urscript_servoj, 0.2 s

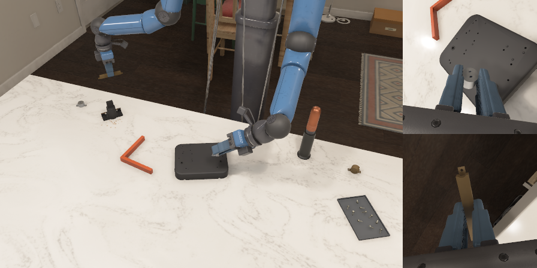R joints 81 6 73 0 -79 -40, 137 -593 802, -1 0 -100, 66 75 -1, 13. L joints 4 0 75 53 -76 32, 442 70 855, 14 -76 -63, -72 36 -59, 21. Torso joints 816. Base. Camera 1206 360 1674, -67 -31 -68, -42 91 0
servoj([1.4134, 0.1094, 1.2657, -0.0076, -1.3784, -0.6915]) # right
rq_move(219) # right
servoj([0.0766, -0.0032, 1.3018, 0.9261, -1.3202, 0.5534]) # left
rq_move(197) # left
set_torso([0.816])
set_base([0.000, 0.000, 0.0000])

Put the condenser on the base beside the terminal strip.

rq_move(255) # right
servoj([0.0010, -0.0076, 1.2656, 1.0302, -1.2131, 0.8940]) # left
rq_move(255) # left
set_base([0.000, 0.000, -0.0001])
